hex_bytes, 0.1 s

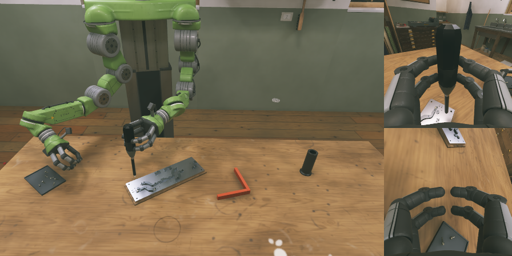R -459 657 716, 69 59 -42, -2 -57 -82, 8, tips 19 -12 131, 18 12 131, -18 12 131, -18 -12 131. L -208 499 671, -56 12 -82, -83 -3 56, 27, tips 18 21 146, 18 -22 146, -18 -22 146, -18 21 146. Base. Camera 717, 1 55 84, 100 -1 0

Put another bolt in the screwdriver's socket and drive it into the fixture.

7B67E67C98A0797675EFA8008008008008008008008008008008008007B47C27EA8127FE811E6D800800800800800800800800800800800800800800800
